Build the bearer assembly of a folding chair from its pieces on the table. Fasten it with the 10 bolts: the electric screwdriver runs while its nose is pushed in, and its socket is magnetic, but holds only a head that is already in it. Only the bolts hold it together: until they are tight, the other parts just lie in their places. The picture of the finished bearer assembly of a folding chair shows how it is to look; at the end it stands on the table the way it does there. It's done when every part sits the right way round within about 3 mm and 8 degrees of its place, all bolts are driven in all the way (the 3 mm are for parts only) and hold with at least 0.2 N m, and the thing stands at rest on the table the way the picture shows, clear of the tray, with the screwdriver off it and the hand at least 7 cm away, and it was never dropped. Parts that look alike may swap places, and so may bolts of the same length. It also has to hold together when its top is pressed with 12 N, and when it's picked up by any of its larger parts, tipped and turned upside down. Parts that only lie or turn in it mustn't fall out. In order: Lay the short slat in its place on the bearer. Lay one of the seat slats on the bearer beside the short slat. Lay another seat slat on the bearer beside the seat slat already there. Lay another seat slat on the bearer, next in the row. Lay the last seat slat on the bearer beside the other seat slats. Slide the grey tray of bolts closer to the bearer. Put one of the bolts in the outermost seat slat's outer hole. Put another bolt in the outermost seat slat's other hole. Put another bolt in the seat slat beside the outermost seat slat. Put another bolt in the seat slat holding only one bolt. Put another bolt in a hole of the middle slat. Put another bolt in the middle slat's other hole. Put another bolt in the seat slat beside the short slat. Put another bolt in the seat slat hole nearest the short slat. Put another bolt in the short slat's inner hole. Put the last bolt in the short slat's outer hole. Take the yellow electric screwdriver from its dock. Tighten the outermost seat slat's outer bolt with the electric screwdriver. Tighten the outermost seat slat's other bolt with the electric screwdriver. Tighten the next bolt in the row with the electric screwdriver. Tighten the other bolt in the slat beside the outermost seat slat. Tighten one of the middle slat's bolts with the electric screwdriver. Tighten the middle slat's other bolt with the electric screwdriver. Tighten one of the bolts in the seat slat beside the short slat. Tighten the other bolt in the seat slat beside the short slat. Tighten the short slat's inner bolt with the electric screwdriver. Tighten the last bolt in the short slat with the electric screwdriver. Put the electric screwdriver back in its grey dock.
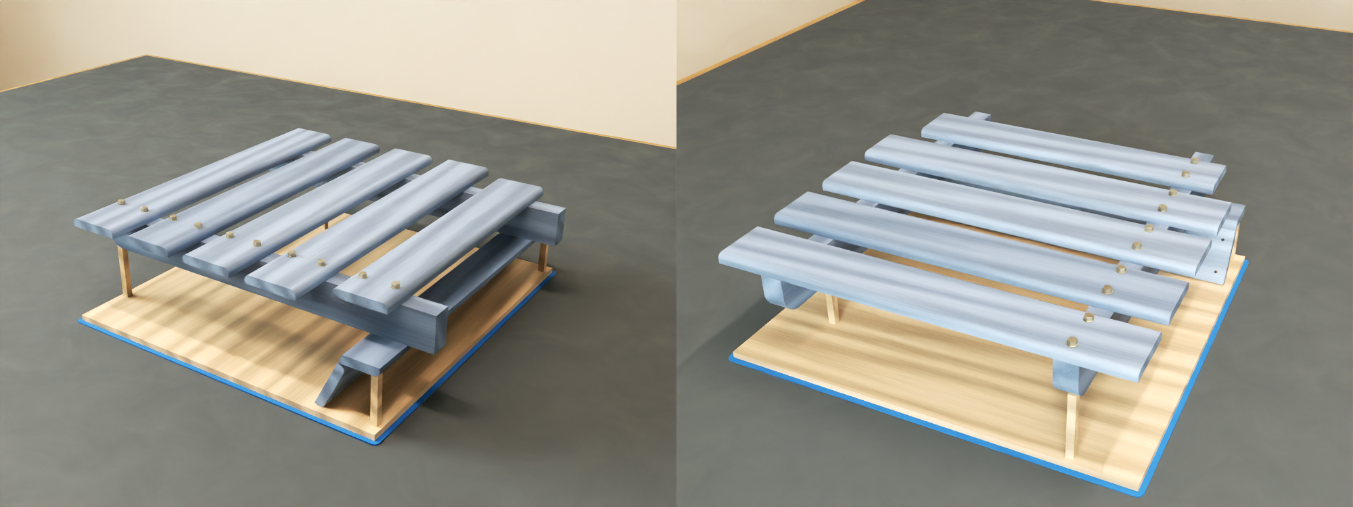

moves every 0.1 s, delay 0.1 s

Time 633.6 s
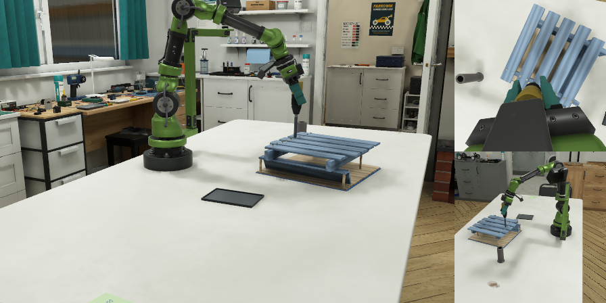C514 R563557638541591498496500400041e465481638

hold
hold
hold
R499507499
hold
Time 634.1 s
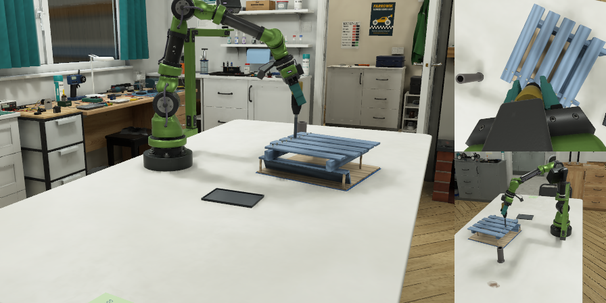C514 R563558638541591499497500400041e465481638

R500508499
R499508500
hold
hold
hold
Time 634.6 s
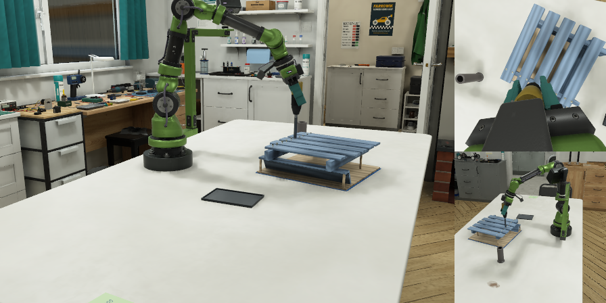C514 R563558638541591498497500400041e465481638

hold
hold
hold
hold
hold
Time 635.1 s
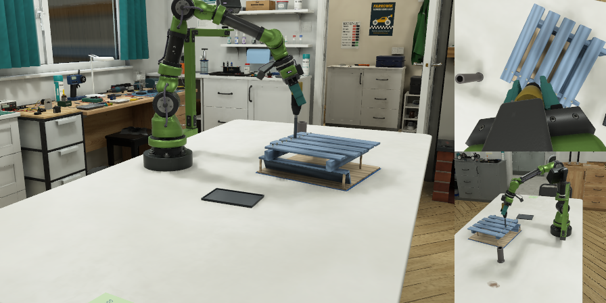C514 R563558638541591498497500400041e465481638

hold
hold
hold
hold
hold
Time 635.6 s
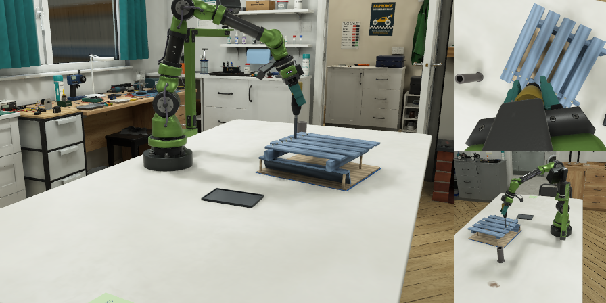C514 R563558638541591498497500400041e465481638

hold
hold
R499507500
hold
R500507500
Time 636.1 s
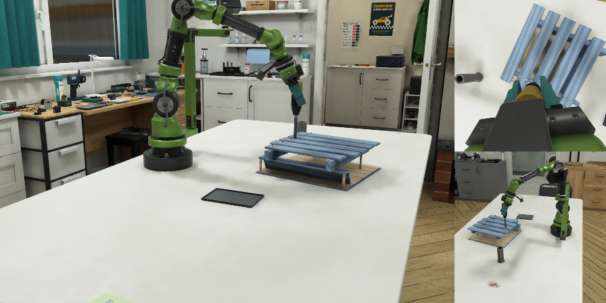C514 R563558638541591498497500400041e465481638

hold
hold
R499507500
hold
R499507501
